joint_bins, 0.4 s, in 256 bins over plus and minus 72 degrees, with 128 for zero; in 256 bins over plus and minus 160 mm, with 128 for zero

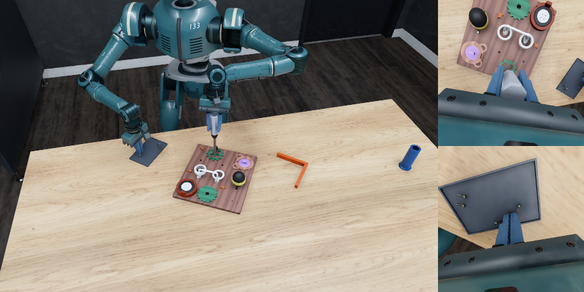R joints 52 31 -66 95 -121 94 -14, 454 -134 15, 0 0 -100, 94 -33 0, 2. L joints 92 53 -93 124 -109 82 -107, 441 189 172, 34 0 -94, 0 -100 0, 28. Torso joints 357. Base. Camera 1373 361 1044, -69 -11 -72, -15 99 -1

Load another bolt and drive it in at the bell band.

128 128 128 128 128 128 128 0 128 128 128 128 129 128 128 1 128 128 128 128
